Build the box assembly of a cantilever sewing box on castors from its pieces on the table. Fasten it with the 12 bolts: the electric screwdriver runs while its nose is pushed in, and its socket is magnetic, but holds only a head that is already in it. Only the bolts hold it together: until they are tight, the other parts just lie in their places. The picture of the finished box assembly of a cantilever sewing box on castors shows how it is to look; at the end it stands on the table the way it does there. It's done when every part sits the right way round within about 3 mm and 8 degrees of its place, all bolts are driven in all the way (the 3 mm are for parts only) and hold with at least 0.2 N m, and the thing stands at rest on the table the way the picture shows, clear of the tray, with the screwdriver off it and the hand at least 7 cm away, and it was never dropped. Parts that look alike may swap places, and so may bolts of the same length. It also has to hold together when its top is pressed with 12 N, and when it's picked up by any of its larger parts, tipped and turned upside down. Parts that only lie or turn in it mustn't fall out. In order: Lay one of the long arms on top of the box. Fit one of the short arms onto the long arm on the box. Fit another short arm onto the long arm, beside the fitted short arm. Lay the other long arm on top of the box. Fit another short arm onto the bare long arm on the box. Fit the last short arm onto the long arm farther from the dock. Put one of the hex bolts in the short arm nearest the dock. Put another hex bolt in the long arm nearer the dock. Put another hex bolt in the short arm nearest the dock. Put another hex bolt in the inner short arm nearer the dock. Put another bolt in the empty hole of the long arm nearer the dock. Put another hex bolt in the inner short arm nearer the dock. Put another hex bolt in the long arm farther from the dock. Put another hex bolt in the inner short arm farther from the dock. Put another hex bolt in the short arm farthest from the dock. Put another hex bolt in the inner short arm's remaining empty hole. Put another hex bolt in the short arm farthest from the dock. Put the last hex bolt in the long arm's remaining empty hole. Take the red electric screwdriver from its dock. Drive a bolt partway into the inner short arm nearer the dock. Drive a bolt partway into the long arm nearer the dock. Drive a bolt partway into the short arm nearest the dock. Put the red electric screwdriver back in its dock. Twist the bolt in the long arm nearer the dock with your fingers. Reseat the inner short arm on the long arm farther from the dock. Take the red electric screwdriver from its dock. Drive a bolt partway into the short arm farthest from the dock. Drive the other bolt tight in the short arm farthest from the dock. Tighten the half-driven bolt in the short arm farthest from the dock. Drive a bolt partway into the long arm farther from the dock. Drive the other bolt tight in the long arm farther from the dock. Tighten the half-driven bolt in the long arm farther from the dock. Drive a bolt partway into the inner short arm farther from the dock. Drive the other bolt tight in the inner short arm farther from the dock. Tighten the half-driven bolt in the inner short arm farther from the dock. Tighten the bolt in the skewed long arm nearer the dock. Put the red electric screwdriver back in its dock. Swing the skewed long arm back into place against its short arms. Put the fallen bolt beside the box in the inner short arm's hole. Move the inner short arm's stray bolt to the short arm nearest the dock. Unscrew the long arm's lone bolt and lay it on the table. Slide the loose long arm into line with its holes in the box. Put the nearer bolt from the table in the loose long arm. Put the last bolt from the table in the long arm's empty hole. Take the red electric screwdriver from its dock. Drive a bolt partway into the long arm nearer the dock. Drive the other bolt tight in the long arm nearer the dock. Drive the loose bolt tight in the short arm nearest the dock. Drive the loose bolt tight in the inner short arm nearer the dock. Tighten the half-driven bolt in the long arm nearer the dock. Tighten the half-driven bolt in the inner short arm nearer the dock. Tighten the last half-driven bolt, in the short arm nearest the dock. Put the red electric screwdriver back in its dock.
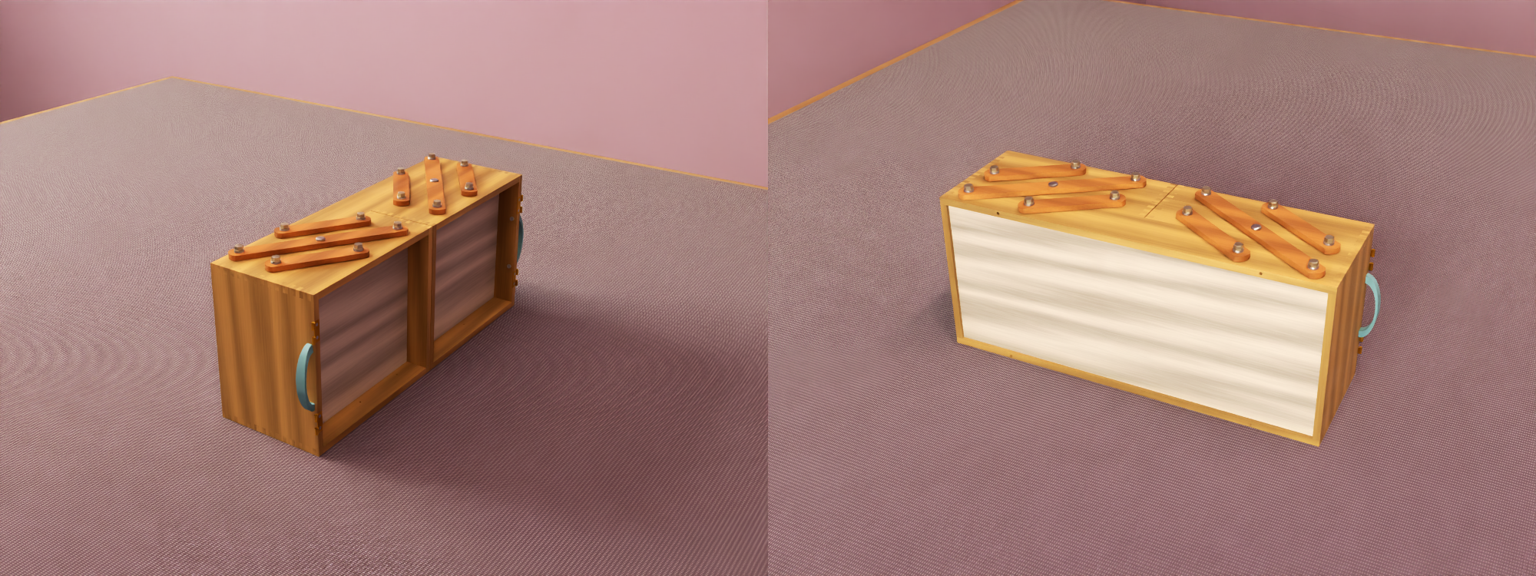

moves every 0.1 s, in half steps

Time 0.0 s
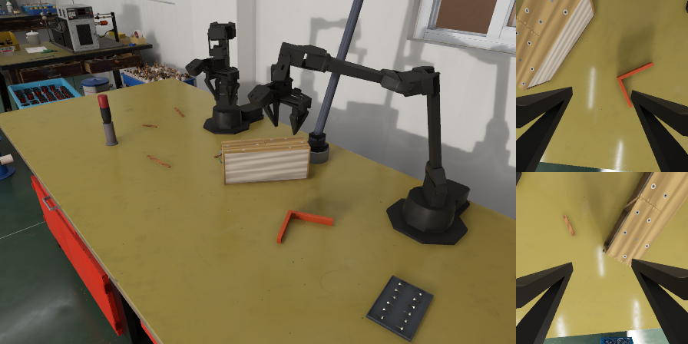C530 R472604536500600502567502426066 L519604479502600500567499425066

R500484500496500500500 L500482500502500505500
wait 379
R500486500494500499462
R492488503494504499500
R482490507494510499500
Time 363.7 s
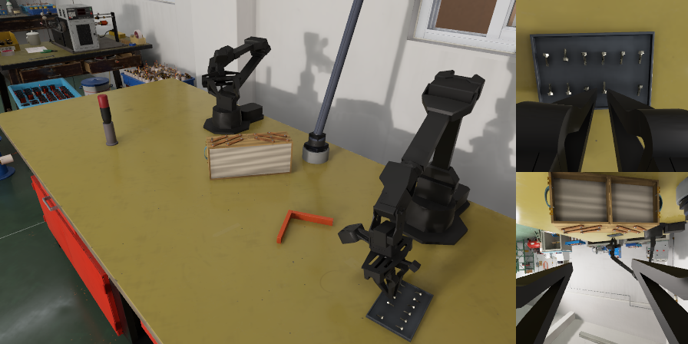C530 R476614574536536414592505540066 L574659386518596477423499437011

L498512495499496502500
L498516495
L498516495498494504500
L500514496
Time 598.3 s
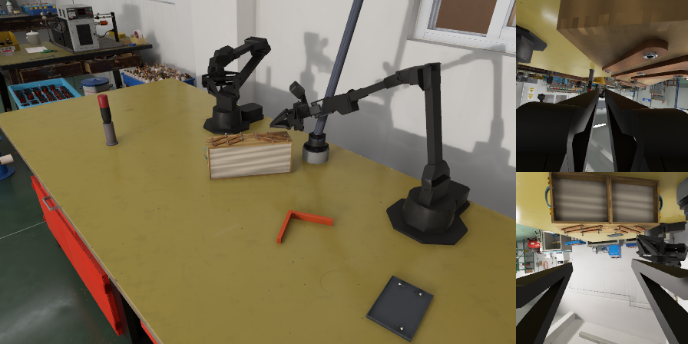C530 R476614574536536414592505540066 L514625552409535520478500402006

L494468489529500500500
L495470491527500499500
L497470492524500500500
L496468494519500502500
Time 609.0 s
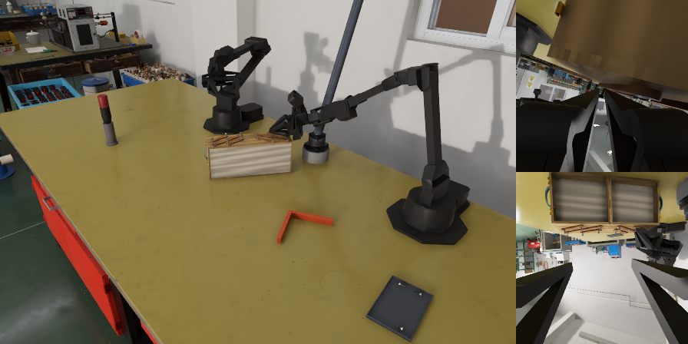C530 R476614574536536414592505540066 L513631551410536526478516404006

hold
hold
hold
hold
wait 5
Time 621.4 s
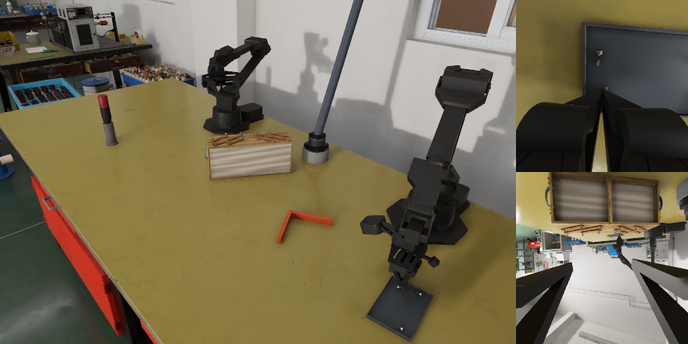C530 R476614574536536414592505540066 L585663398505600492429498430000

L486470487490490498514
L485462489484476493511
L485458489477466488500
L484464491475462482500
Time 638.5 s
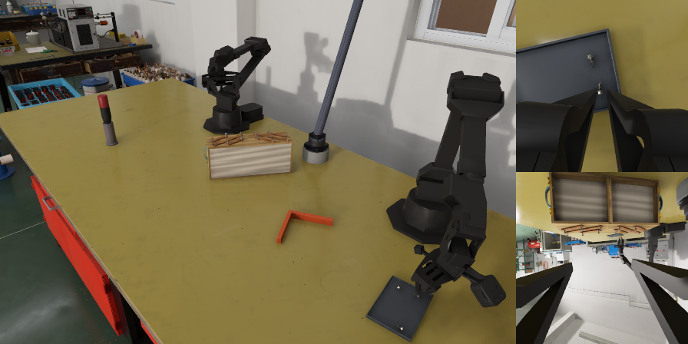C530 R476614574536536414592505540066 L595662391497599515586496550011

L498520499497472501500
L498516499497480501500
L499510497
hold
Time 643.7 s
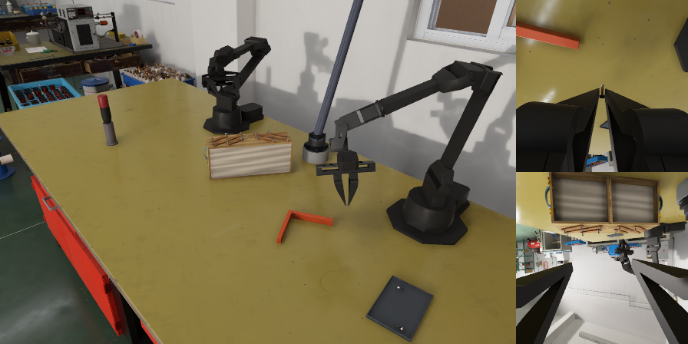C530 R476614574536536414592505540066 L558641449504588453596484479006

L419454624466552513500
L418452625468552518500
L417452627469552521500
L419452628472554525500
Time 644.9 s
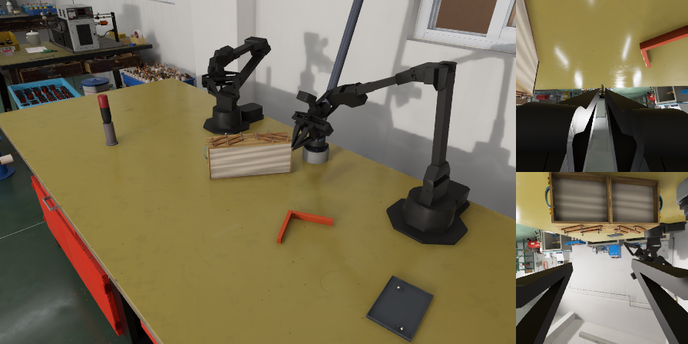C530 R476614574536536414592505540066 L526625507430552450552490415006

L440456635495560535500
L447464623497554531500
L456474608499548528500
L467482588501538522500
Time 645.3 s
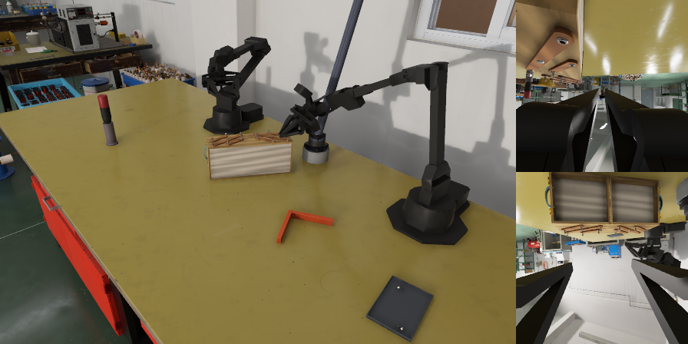C530 R476614574536536414592505540066 L517622527411537475524493403006

L475488570503530519500
L482490551
L488490536504512511500
hold
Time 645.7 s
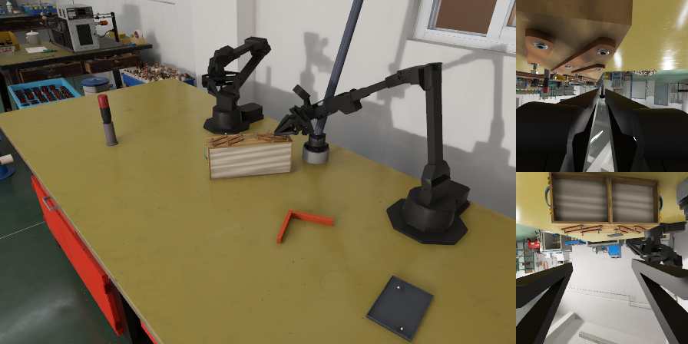C530 R476614574536536414592505540066 L515624533407533484515493401006

L496484518
hold
hold
hold
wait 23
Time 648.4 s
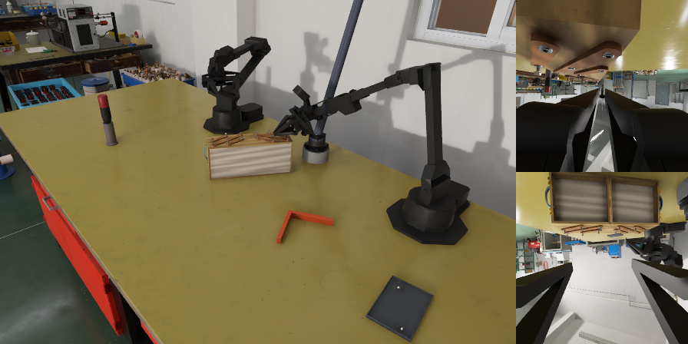C530 R476614574536536414592505540066 L514624534407532484514494401006

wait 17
L498482510
L497484507
L498492505503500503500
L498498504501500503500
L499504502
L500506500
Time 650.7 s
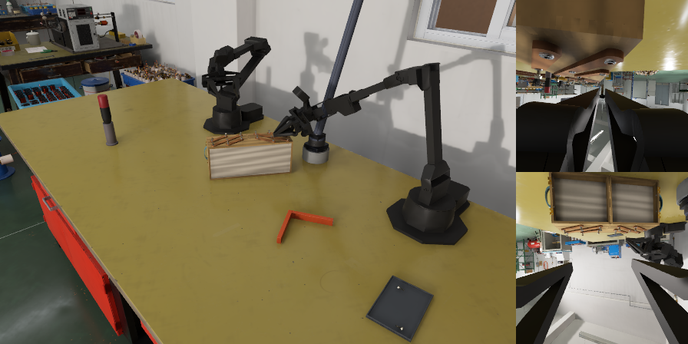C530 R476614574536536414592505540066 L514626534407532484515494401006

L500506500
L500506500499502502500
L499502502
L499498502
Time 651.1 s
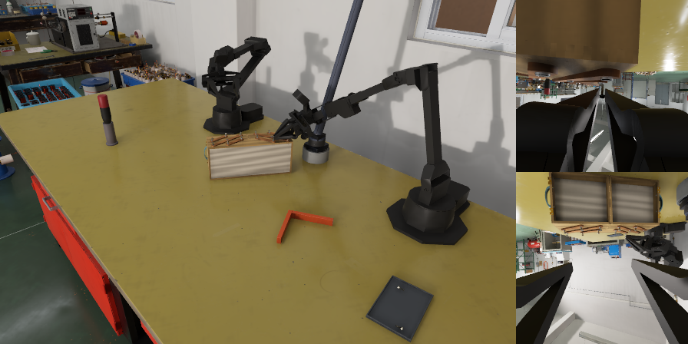C530 R476614574536536414592505540066 L514628534407532484514493401006

L499496502
L499496502502500501500
hold
hold
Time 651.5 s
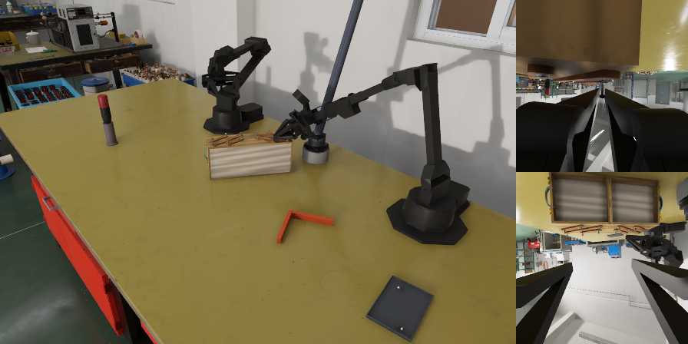C530 R476614574536536414592505540066 L514628534406532485514493401006

hold
hold
hold
hold
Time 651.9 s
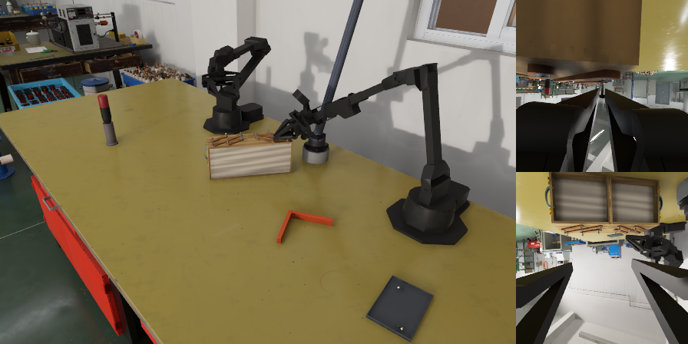C530 R476614574536536414592505540066 L514628534406532485514493401006

L499488502504500502500
L497470503505500504500
L496458505
L498454505
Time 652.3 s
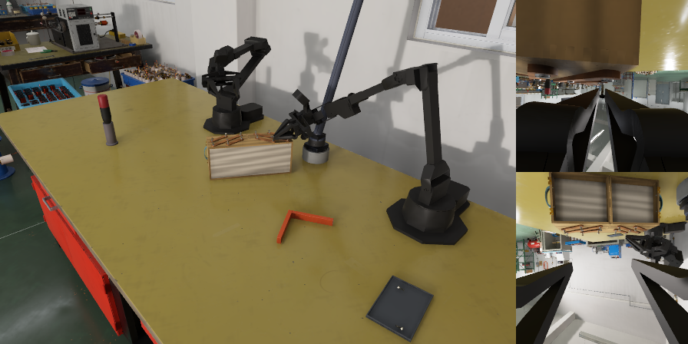C530 R476614574536536414592505540066 L514628534406532485514493401006

L499456506
L499468506506502507500
L501480507504502506500
L501488507
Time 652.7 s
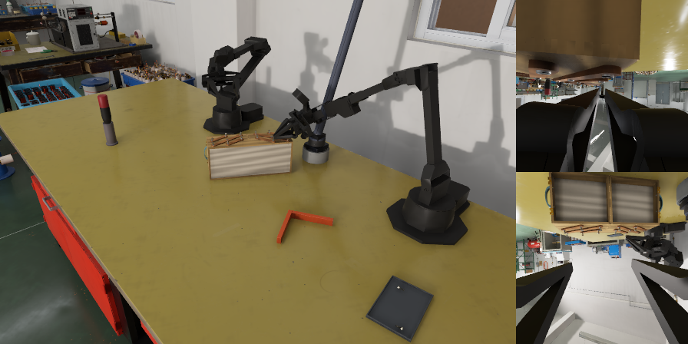C530 R476614574536536414592505540066 L514628534407532484514492401006

L502496505503502503500
L505500504
hold
hold
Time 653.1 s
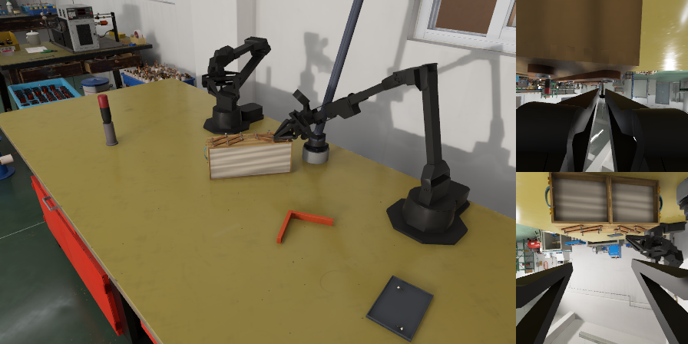C530 R476614574536536414592505540066 L514628534406532485514493401006

L502496505
hold
hold
hold
hold
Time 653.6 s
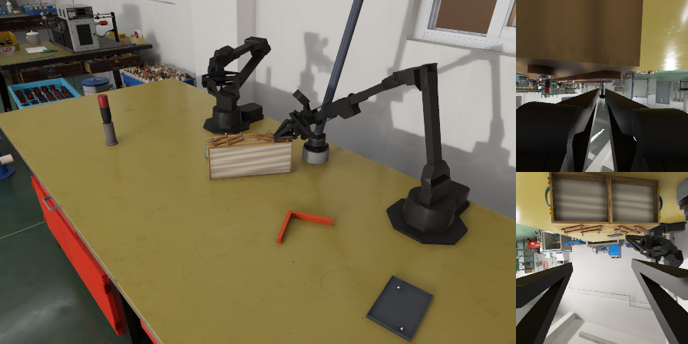C530 R476614574536536414592505540066 L514628534406531485514493401006

hold
L502492505
L502476505503500503500
L499460506505500504500
L499454506
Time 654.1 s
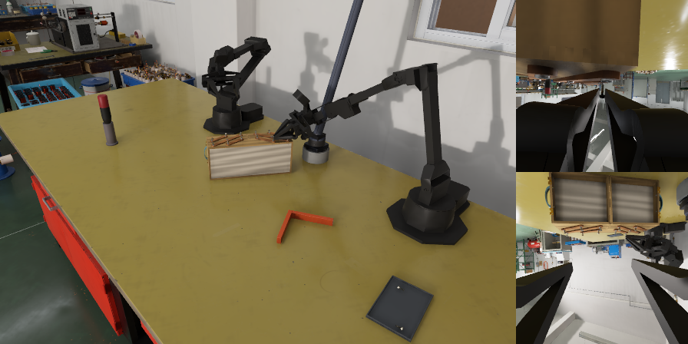C530 R476614574536536414592505540066 L514628534406531485514493401006

L499454508
L499464508506502507500
L499476508506502507500
L499486506504502506500
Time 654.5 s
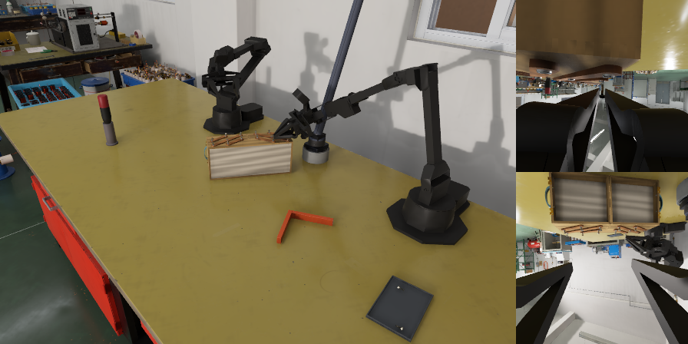C530 R476614574536536414592505540066 L514627534406531485514493401006

L502496505503502503500
L503500503
L503500503
L502496505
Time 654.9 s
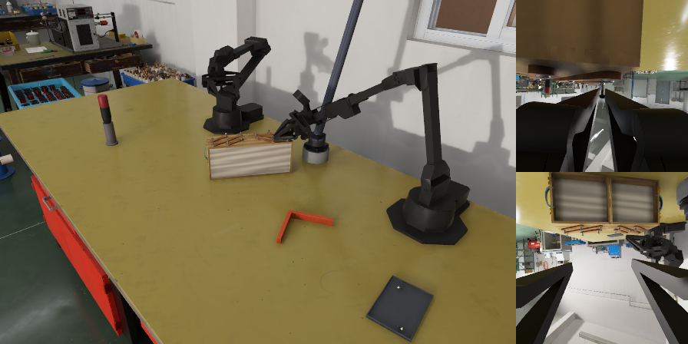C530 R476614574536536414592505540066 L514628534406531485514494401006

hold
hold
hold
hold
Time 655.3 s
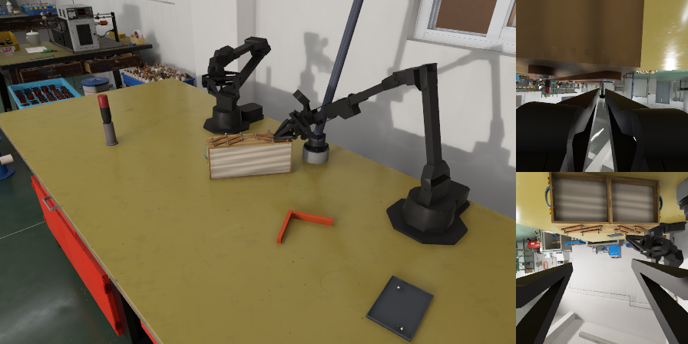C530 R476614574536536414592505540066 L514628534406531485514494401006

hold
hold
hold
hold
L502494505
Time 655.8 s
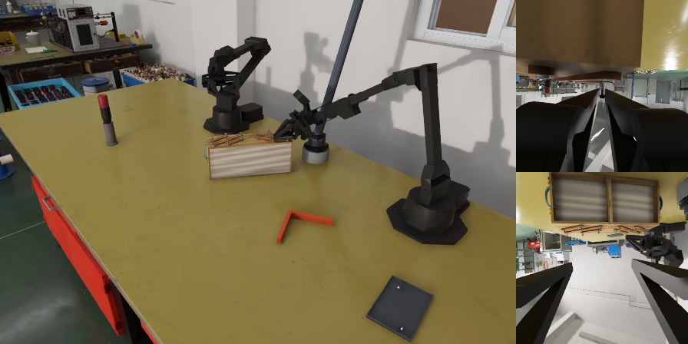C530 R476614574536536414592505540066 L514628534406531485514494401006

L499480506503502503500
L499464508505500504500
L499456508
L499454508
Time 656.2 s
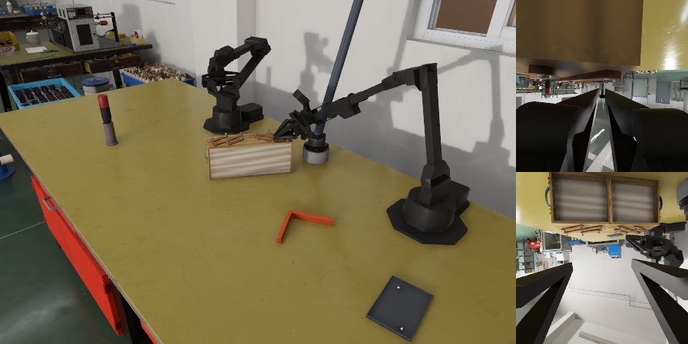C530 R476614574536536414592505540066 L514628534406532484514492401006

L499462506
L501474507504502506500
L502484505
L504494506503502503500
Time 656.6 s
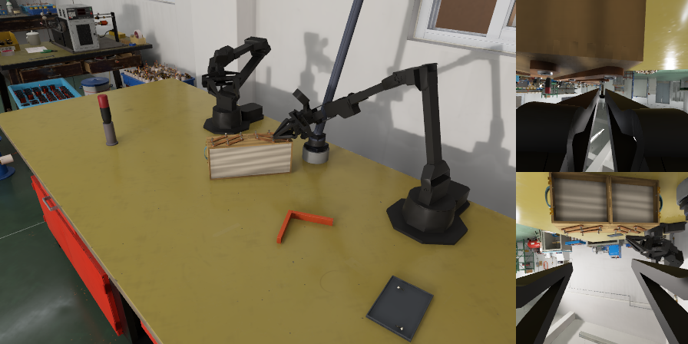C530 R476614574536536414592505540066 L514628535406531485514493401006

L505498504
L504500506
hold
hold
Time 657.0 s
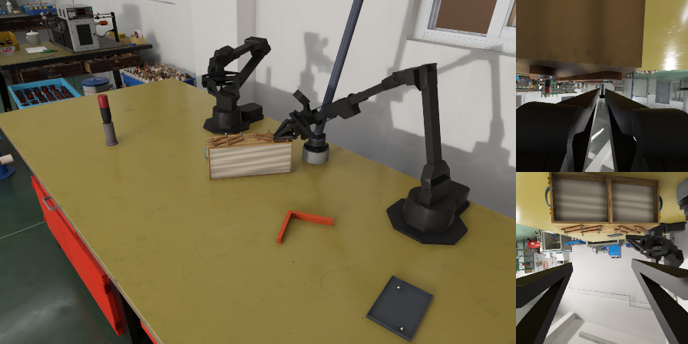C530 R476614574536536414592505540066 L514628535406531485514494401006

hold
hold
hold
hold
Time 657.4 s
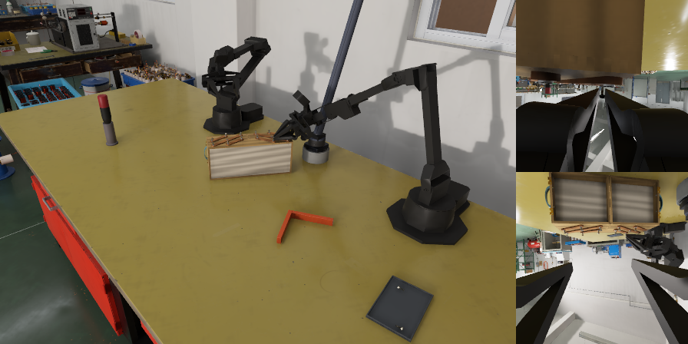C530 R476614574536536414592505540066 L515629535406531485514493401006

hold
L501492503
L497494501501500503500
L496494498
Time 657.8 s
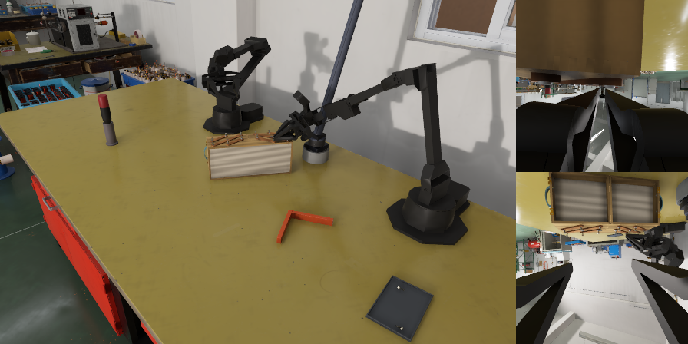C530 R476614574536536414592505540066 L515629535406531485514493401006

L495496496
L495494496
L495496496
hold
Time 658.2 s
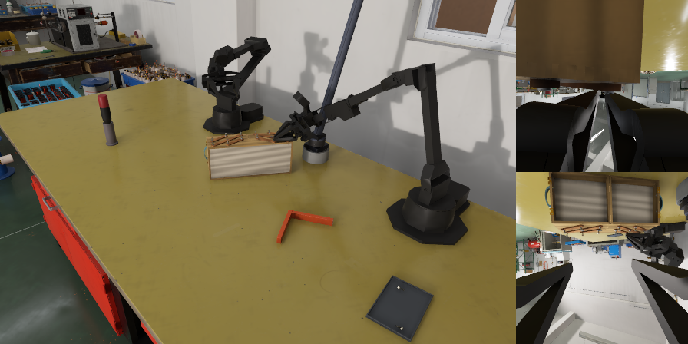C530 R476614574536536414592505540066 L515630535406531485513493401006

hold
hold
hold
hold
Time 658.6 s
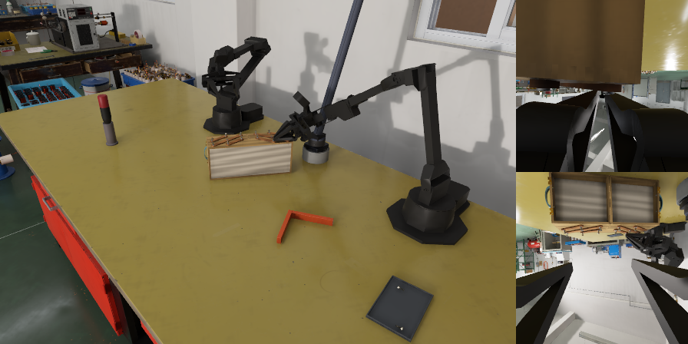C530 R476614574536536414592505540066 L514630535406531485513493401006

hold
hold
hold
hold
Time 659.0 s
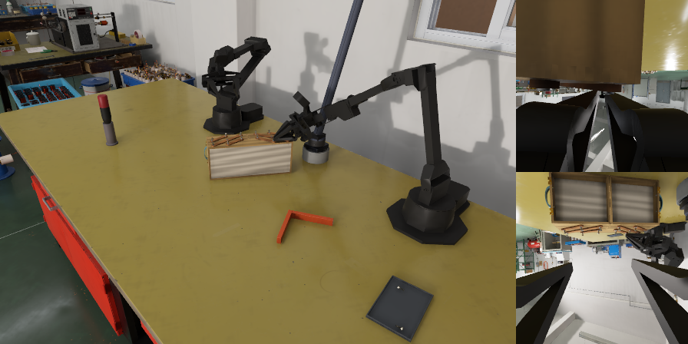C530 R476614574536536414592505540066 L514630535406531485513493401006

hold
hold
hold
hold
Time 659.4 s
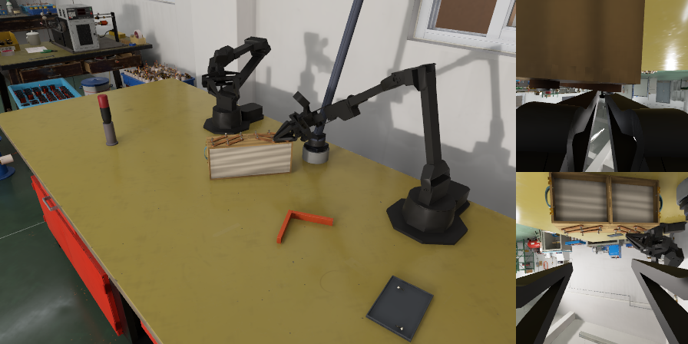C530 R476614574536536414592505540066 L514630535406531485513493401006

hold
hold
hold
hold
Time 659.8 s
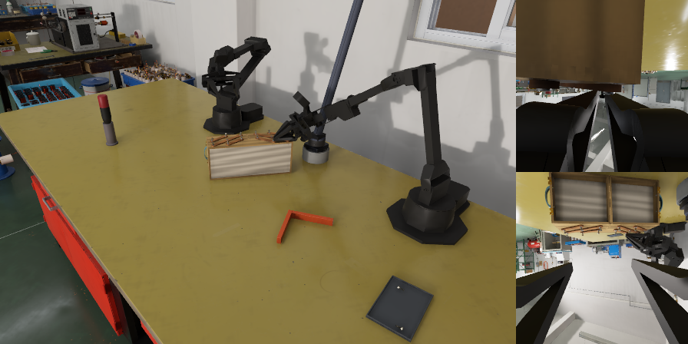C530 R476614574536536414592505540066 L514630535406531485513493401006

hold
hold
hold
hold
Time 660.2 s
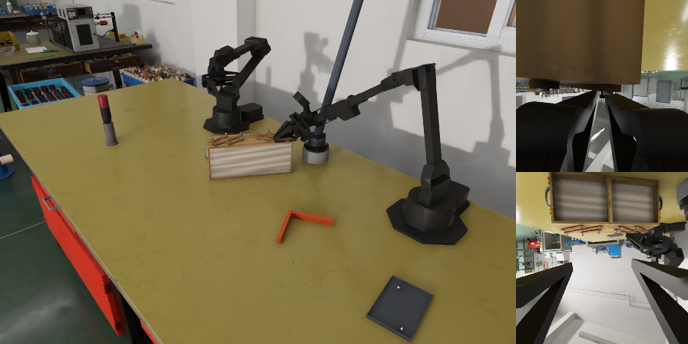C530 R476614574536536414592505540066 L514630535406531485513493401006

L495492496502498501500
hold
hold
hold
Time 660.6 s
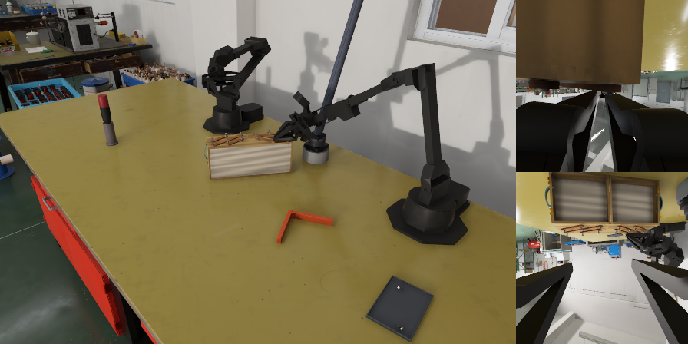C530 R476614574536536414592505540066 L514630535406531485513493401006

L495492496502498501509
hold
hold
hold
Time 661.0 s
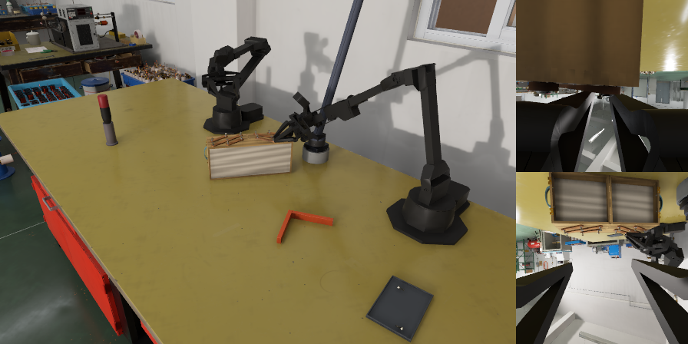C530 R476614574536536414592505540066 L515630535406531485514493401015

hold
L498482499501500503500
L504472502502500505500
L509460504
